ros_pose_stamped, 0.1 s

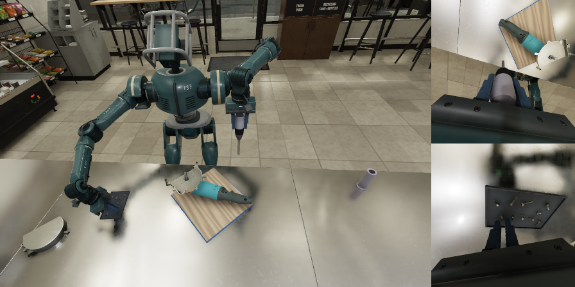R 556 -295 787, -13 32 -94, -93 -37 0, 10. L 401 289 1107, 0 -1 -100, -4 -100 1, 38. Base. Camera 1075 204 1618, -75 -2 -67, 2 100 -6
right_pose: {position: {x: 0.5562, y: -0.2955, z: 0.7865}, orientation: {x: -0.814, y: 0.554, z: 0.145, w: 0.098}}
right_gripper: {position: 0.0105}
left_pose: {position: {x: 0.4009, y: 0.2891, z: 1.1067}, orientation: {x: 1.000, y: -0.021, z: -0.001, w: 0.003}}
left_gripper: {position: 0.0377}
base: {forward: 0.0000, left: 0.0000, turn_left: 0.000}

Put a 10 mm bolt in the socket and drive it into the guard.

right_pose: {position: {x: 0.5558, y: -0.2964, z: 0.7827}, orientation: {x: -0.814, y: 0.554, z: 0.145, w: 0.098}}
left_pose: {position: {x: 0.4007, y: 0.2889, z: 1.1080}, orientation: {x: 1.000, y: -0.021, z: -0.001, w: 0.003}}
left_gripper: {position: 0.0001}
base: {forward: 0.0000, left: 0.0002, turn_left: 0.000}
